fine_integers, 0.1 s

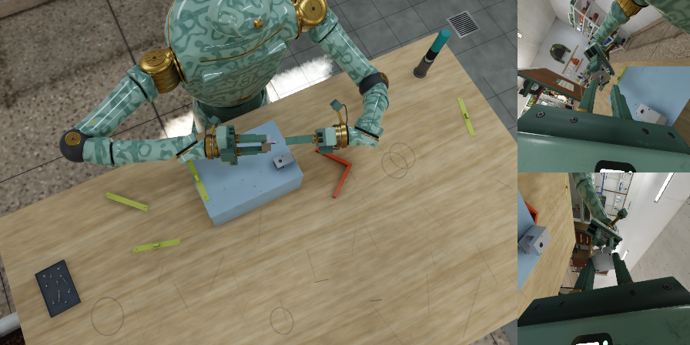R 461 -71 292, 39 92 4, -37 11 92, 32. L 484 0 291, -36 -93 -10, -31 22 -92, 26. Base. Camera 862 -271 1384, -29 13 -95, 43 90 0
46058,-7108,29201,87,18550,17893,3190,48426,45,29126,90,-20218,17045,2617,0,0,0

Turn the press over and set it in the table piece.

45911,-7338,29243,81,18537,17887,0,48281,4198,28413,816,-21815,16343,2617,1,-3,-1
